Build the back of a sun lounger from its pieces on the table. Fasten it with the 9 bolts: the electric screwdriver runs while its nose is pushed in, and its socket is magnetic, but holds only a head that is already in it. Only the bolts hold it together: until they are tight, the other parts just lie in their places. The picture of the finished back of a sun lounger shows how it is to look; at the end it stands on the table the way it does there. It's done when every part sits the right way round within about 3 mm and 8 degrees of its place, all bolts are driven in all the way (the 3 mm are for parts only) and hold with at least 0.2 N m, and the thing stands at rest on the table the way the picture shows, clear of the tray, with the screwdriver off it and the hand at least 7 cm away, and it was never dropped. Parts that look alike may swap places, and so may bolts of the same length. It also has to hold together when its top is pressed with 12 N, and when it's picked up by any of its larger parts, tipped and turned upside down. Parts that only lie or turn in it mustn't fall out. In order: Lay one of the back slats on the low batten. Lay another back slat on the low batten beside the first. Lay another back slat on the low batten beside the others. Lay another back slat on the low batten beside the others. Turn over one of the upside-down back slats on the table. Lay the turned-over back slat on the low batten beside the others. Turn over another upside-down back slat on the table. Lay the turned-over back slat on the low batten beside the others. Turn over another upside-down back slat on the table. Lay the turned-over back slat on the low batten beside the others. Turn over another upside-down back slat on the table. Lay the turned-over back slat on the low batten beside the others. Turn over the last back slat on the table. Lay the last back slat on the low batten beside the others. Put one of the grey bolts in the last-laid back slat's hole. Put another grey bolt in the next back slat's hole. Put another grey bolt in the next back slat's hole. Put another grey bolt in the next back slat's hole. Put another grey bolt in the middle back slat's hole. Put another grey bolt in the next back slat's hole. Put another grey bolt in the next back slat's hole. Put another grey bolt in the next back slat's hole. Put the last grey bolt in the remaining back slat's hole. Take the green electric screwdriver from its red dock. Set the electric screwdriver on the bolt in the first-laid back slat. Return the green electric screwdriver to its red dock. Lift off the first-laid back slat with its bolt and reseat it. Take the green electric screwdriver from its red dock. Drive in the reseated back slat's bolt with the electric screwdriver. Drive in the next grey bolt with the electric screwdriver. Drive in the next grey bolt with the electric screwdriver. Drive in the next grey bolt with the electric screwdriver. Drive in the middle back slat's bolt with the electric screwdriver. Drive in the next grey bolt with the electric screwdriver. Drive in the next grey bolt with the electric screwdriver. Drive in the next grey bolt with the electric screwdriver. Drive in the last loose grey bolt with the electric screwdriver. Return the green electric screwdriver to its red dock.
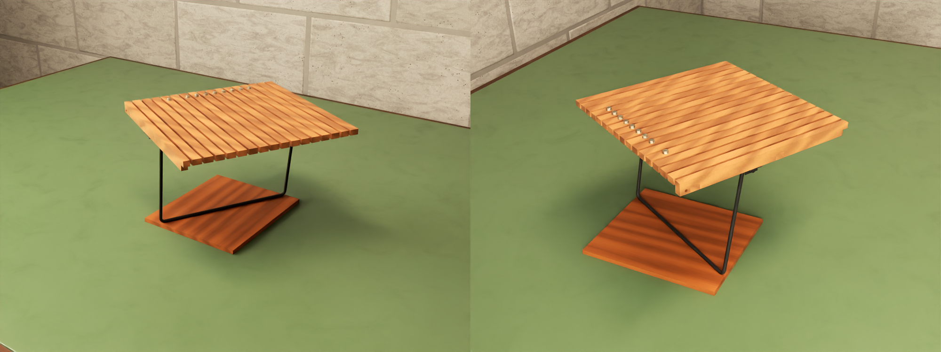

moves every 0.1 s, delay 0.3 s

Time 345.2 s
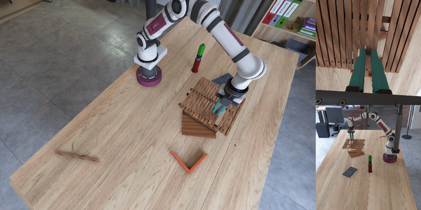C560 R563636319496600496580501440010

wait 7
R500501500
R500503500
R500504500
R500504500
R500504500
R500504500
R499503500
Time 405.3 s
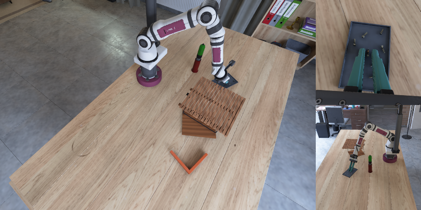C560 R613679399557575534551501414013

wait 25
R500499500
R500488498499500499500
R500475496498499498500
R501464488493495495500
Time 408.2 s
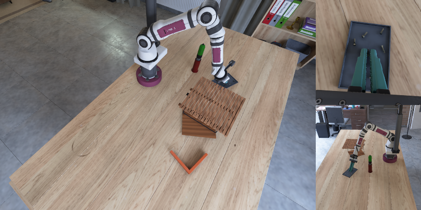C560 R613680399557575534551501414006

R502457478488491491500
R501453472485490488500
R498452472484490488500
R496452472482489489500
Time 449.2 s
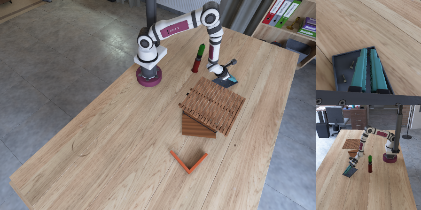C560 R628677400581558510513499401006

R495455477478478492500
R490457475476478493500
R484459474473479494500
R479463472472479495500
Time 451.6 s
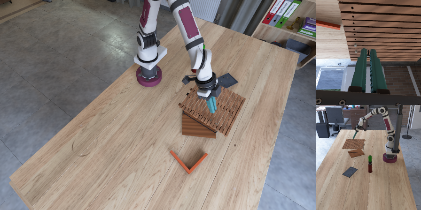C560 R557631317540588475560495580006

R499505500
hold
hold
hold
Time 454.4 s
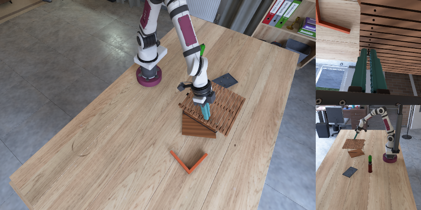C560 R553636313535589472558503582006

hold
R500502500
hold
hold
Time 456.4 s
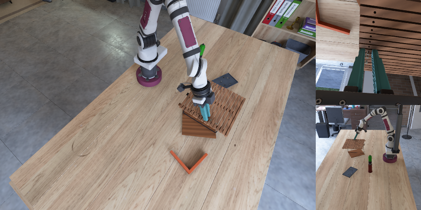C560 R553637313535589472558503582013

hold
hold
hold
hold
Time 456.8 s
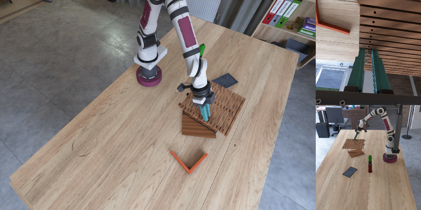C560 R553637313535589472558503582013

hold
hold
hold
hold
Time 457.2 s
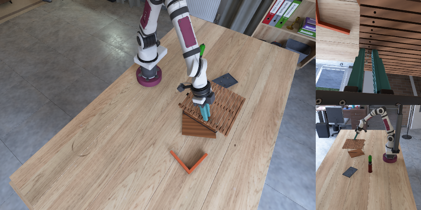C560 R553637313535589472558503582013

hold
hold
hold
hold
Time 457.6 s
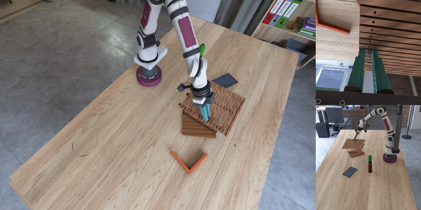C560 R553637313535589472558503582013

hold
hold
hold
hold
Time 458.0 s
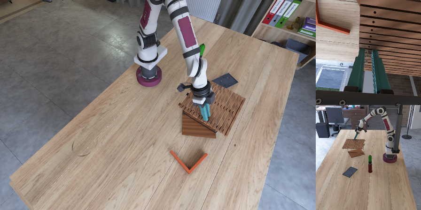C560 R553637313535589472558503582013

hold
hold
hold
hold
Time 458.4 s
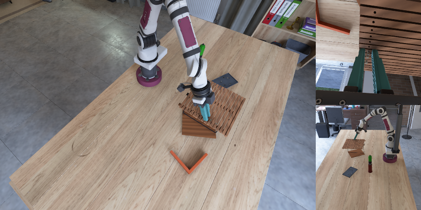C560 R553637313535589472558503582013

hold
hold
hold
hold
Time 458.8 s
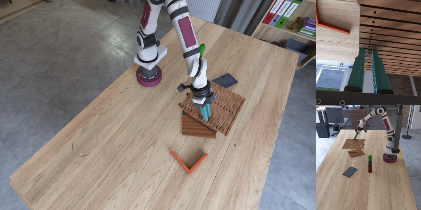C560 R553637313535589472558503582013

hold
hold
hold
hold
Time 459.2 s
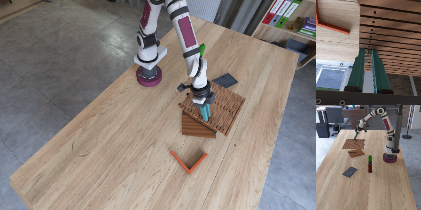C560 R553637313535589472558503582013

hold
hold
hold
hold
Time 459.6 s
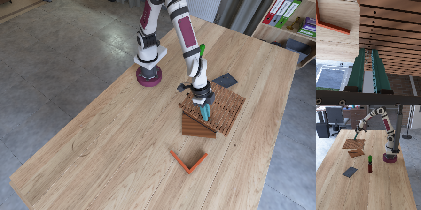C560 R553637313535589472558503582013

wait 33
R500498501
R501489504501502499500
R506482509503504498500
R522484518507509495500
R536491527512514493500
R540494531514516492500
R540494532514517492500
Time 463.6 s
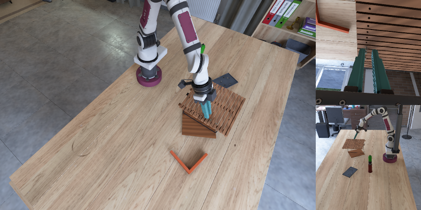C560 R554633315536589473560500580013

R538494535515517492500
R536495537516517493500
R535494540516517494500
R534495543516516495500
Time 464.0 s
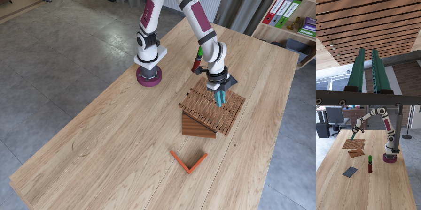C560 R571630328539590480576480561013

R532497544516516497500
R530501545517517498500
R527508545517517500500
R525515545517516502500
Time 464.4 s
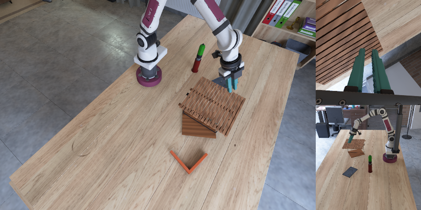C560 R586627345543590490587463533013

R522523542516515505500
R518529539515514507500
R514535536514514508500
R511539534512513508500
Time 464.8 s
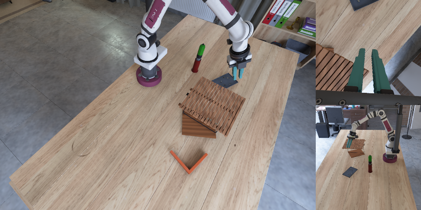C560 R598630364540592500592460500013

R508541532510511509500
R505543530509510510500
R503544529508510511500
R501544528506510511500
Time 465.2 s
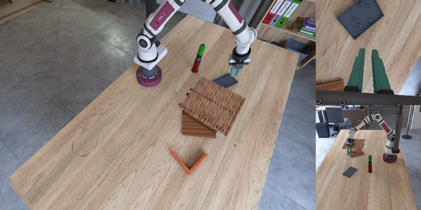C560 R604645380530595511593474474013

R499540524505509509500
R498534518503507506500
R499522509502503503500
R500510503
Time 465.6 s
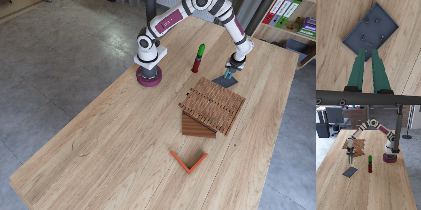C560 R606661392517597518591492459013

R500503500
hold
hold
hold
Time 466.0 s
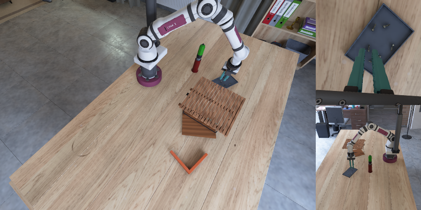C560 R605674398510597521588501452013

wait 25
R500501500
R501507501
R503514502
R502514502
R501510501
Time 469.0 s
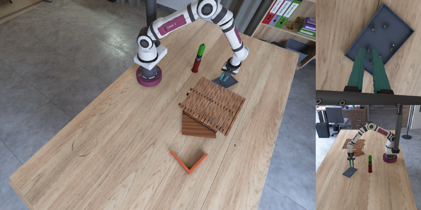C560 R605674398511597521588501452013

R501506501
R500504500
hold
R500501500
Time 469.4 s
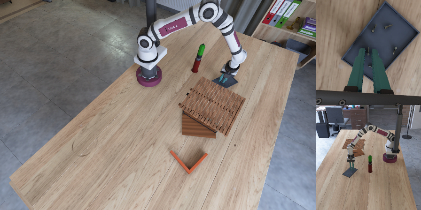C560 R606679399510597521588501452013

R501501500
hold
hold
R500501500500500500487
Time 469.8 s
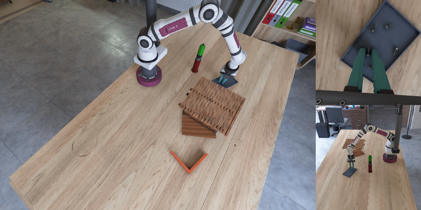C560 R606680399511597521588501452013

hold
hold
hold
hold
hold
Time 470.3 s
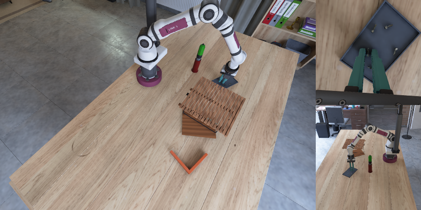C560 R606681399511597521588501452012

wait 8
R500500500
R504495501
R511487502
R524488503
R539494505
R539501506
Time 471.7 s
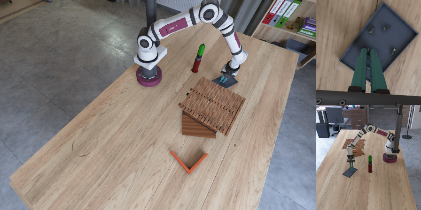C560 R607680399510597521588501452006

R530505506
R518507503500501498500
R508508501
R502507500
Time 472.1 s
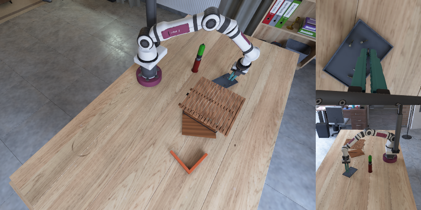C560 R622677401509597521588502453006

R500504500
R500502500
R500501500500500500514
R500500500500500500507
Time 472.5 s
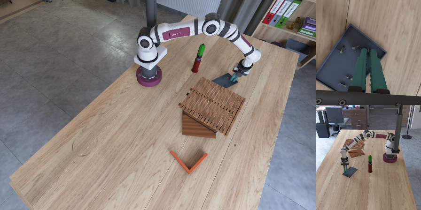C560 R625680402511597521588501452006

R500500500
hold
hold
hold
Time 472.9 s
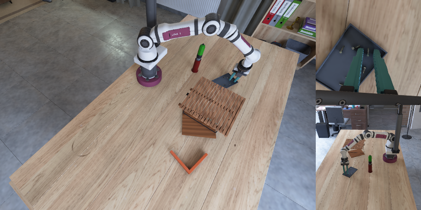C560 R625680402511597521588501452020

hold
R499494500503499499500
R499486499508499496500
R498487497516498492500
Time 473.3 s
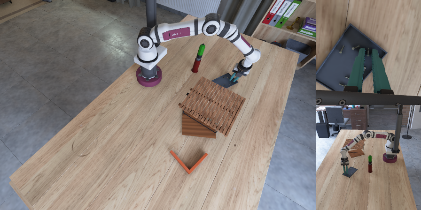C560 R625680402511597521588500452013

R497491496524497489500
R497494494527497487500
R498494494527497486500
R499496495520498489500
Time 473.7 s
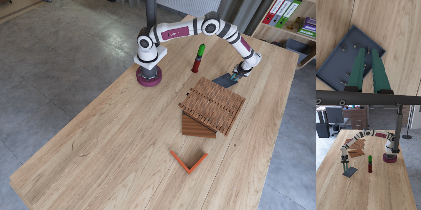C560 R624676401518591538589501454013

R499497497511499494500
hold
R500500499
hold
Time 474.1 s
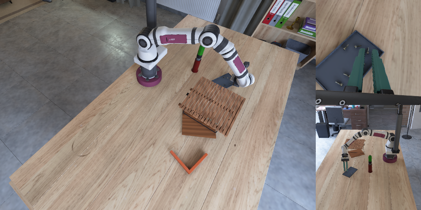C560 R624674399531570565590500457013

hold
hold
hold
hold
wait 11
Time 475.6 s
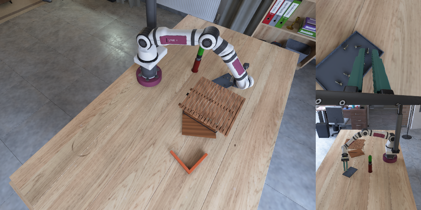C560 R624674398531568567591500458013

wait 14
R501502502
R502507506501501500500
R503511508
R503511507500501500500
R502509504
R501506502
R501503501
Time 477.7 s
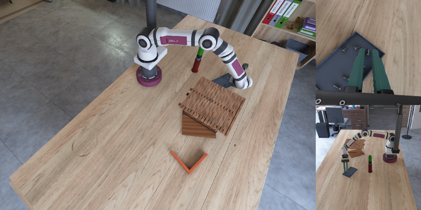C560 R624676400531567567590501457013

R501502500
hold
hold
R500500500500500500487
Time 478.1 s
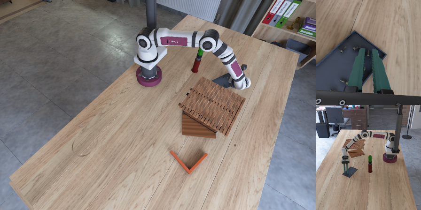C560 R625679402532568567590501457013

hold
hold
hold
hold
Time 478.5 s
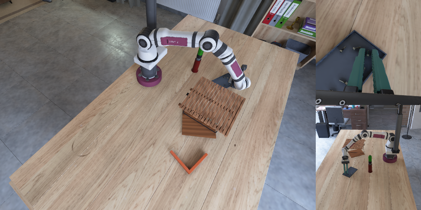C560 R625680402532568567590501457008

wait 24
R500499500
R499489499499500500500
R498478495498500499500
R495470484493499499500
R491467471487498499500
R488466464484497499500
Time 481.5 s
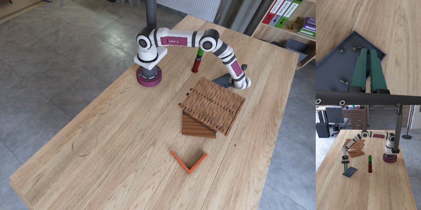C560 R625679402532568566590501456006

R488466463483497499500
R487466464483498499500
R484465464483499499500
R482464464483499499500
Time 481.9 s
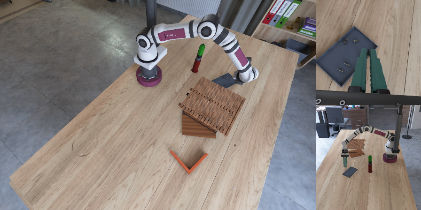C560 R622665392533575557590492458006

R480464465483499499500
R479465465483499499500
R480465465483499499500
R478466465482500499500
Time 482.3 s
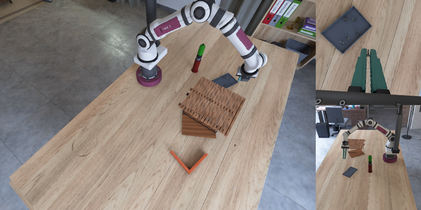C560 R615648375535587534591478464006

R476468465482501500500
R471471463482501501500
R466476462482500503500
R463484463481500505500
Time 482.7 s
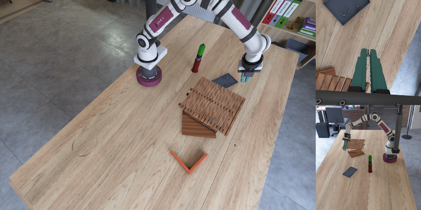C560 R606633360537592511590467472006

R460491463481500507500
R459498464482499510500
R458504465483499512500
R457508466484498513500
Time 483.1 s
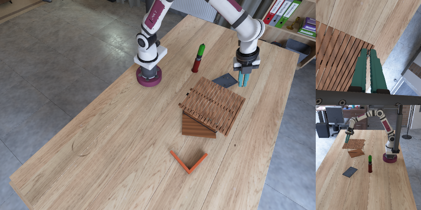C560 R592622344535593486591463482006

R456512467485496514500
R454513469485494515500
R454514472486492516500
R462515479489492514500
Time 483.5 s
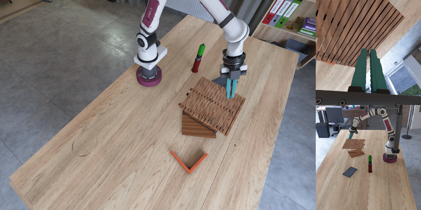C560 R574623329523591464596473493006

R472516486492493511500
R484515493495496507500
R494512498
R498508500
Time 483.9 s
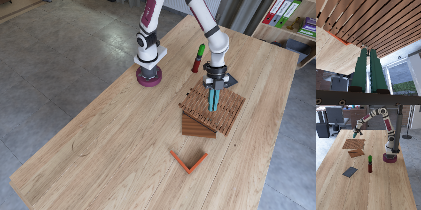C560 R555629317510585449599493507006

R500504500
hold
hold
hold
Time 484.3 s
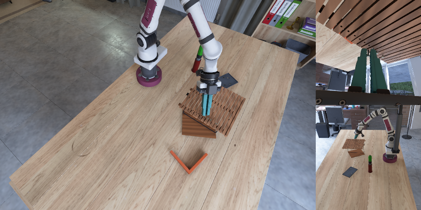C560 R551634315506584446599500511006

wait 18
R500501500
R500503500
R500503501
R501503501
hold
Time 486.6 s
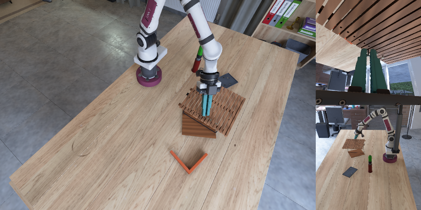C560 R551635315506584446599500511006

R500502500
hold
R500502501
R500502501
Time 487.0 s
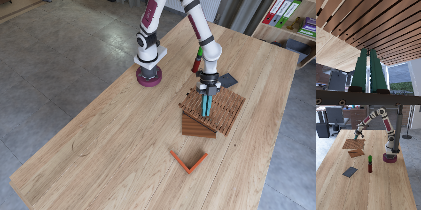C560 R551636316506584446599500511006

hold
R499501500
R500502499
hold
